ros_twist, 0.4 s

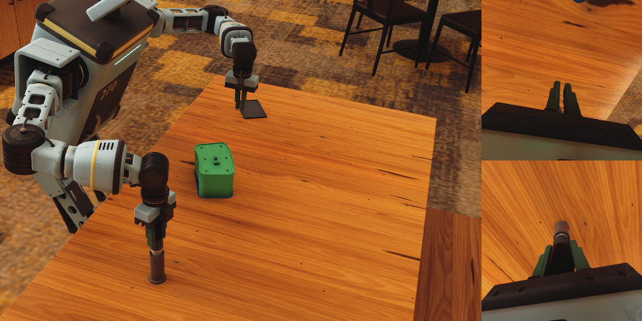R 475 -478 905, 1 0 -100, 21 98 0, 34. L 447 282 912, 0 0 -100, -100 0 0, 9. Base. Camera 998 -1535 1923, -24 80 -55, 95 32 6

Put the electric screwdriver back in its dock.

right_twist: {linear: {x: -0.001, y: -0.001, z: -0.004}, angular: {x: 0.00, y: 0.01, z: 0.00}}
right_gripper: {position: 0.052}
left_twist: {linear: {x: 0.000, y: 0.000, z: 0.000}, angular: {x: 0.00, y: 0.00, z: 0.00}}
left_gripper: {position: 0.009}
cmd_vel: {linear: {x: 0.000, y: 0.000}, angular: {z: 0.000}}
